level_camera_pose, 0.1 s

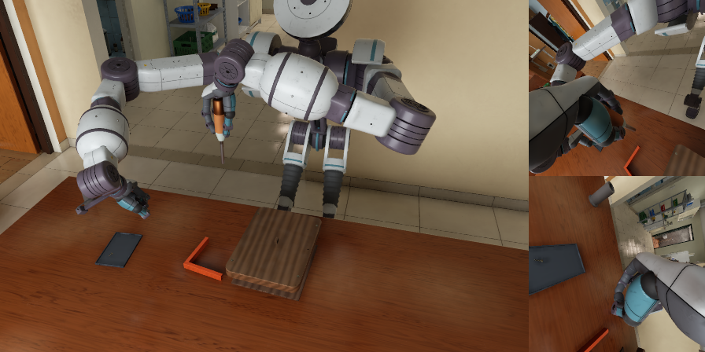R -374 837 1039, 53 84 6, -27 10 96, 0, tips 24 50 133, 28 66 135, 9 55 83. L -135 578 1104, 0 100 -7, 64 -5 -77, 25, tips 21 -34 153, 33 -79 154, 8 -79 154. Base. Camera 971, -1 56 83, 100 2 0
R407709510553584506473510596000t500500500i500500500m500500500 L466645526500600493564495423025t500500500i500500500m500500500 B500500500

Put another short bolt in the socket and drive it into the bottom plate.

R416705511567574507481509598000t501503499i501498499 L466644526500600493564495423010t503475493i498511496m501510496
